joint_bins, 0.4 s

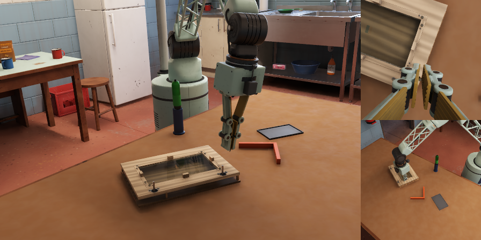R joints 96 44 86 -10 53 -15, -105 -845 106, -14 7 -99, 96 27 -11, 6. Torso joints 5. Base. Camera -535 -1809 574, 26 90 -35, 95 -30 -5

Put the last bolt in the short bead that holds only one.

143 134 119 158 123 115 0 128 128 128 128
